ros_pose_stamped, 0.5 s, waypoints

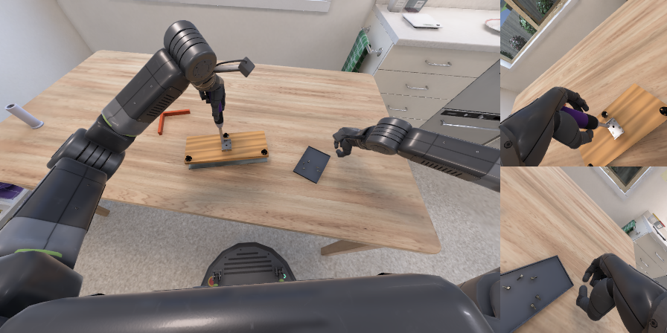R 471 -353 57, 0 1 -100, 99 -12 0, 1, tips 17 36 106, 18 59 108, 7 44 74, -10 40 66, -21 39 60. L 538 66 203, -8 5 -100, -99 8 8, 36, tips 12 -20 124, 24 -71 126, 7 -71 125, -10 -40 71, -22 -40 59. Base. Head -3 53. Camera 108 -6 556, 53 -3 -85, -6 -100 0
right_pose: {position: {x: 0.4710, y: -0.3526, z: 0.0568}, orientation: {x: -0.750, y: -0.662, z: -0.002, w: 0.002}}
right_gripper: {position: 0.0006}
right_thumb: {thumb_x: 0.0171, thumb_y: 0.0356, thumb_z: 0.1060}
right_index: {index_x: 0.0182, index_y: 0.0587, index_z: 0.1078}
right_middle: {middle_x: 0.0065, middle_y: 0.0437, middle_z: 0.0743}
right_ring: {ring_x: -0.0099, ring_y: 0.0402, ring_z: 0.0661}
right_little: {little_x: -0.0212, little_y: 0.0387, little_z: 0.0596}
left_pose: {position: {x: 0.5377, y: 0.0655, z: 0.2035}, orientation: {x: 0.677, y: -0.734, z: -0.043, w: 0.013}}
left_gripper: {position: 0.0360}
left_thumb: {thumb_x: 0.0122, thumb_y: -0.0201, thumb_z: 0.1242}
left_index: {index_x: 0.0236, index_y: -0.0711, index_z: 0.1257}
left_middle: {middle_x: 0.0066, middle_y: -0.0710, middle_z: 0.1248}
left_ring: {ring_x: -0.0101, ring_y: -0.0404, ring_z: 0.0708}
left_little: {little_x: -0.0216, little_y: -0.0396, little_z: 0.0592}
base: {forward: 0.0000, left: 0.0000, turn_left: 0.000}
head: {pan: -0.059, tilt: 0.922}

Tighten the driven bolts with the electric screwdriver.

right_pose: {position: {x: 0.4712, y: -0.3526, z: 0.0568}, orientation: {x: -0.750, y: -0.662, z: -0.002, w: 0.002}}
right_gripper: {position: 0.0008}
right_thumb: {thumb_x: 0.0172, thumb_y: 0.0354, thumb_z: 0.1061}
right_index: {index_x: 0.0182, index_y: 0.0586, index_z: 0.1078}
right_middle: {middle_x: 0.0065, middle_y: 0.0437, middle_z: 0.0744}
right_ring: {ring_x: -0.0099, ring_y: 0.0402, ring_z: 0.0658}
right_little: {little_x: -0.0210, little_y: 0.0386, little_z: 0.0596}
left_pose: {position: {x: 0.5368, y: 0.0655, z: 0.2024}, orientation: {x: 0.677, y: -0.735, z: -0.042, w: 0.014}}
left_gripper: {position: 0.0200}
left_thumb: {thumb_x: 0.0155, thumb_y: -0.0333, thumb_z: 0.1222}
left_index: {index_x: 0.0232, index_y: -0.0637, index_z: 0.1241}
left_middle: {middle_x: 0.0061, middle_y: -0.0664, middle_z: 0.1238}
left_ring: {ring_x: -0.0101, ring_y: -0.0400, ring_z: 0.0656}
left_little: {little_x: -0.0206, little_y: -0.0396, little_z: 0.0572}
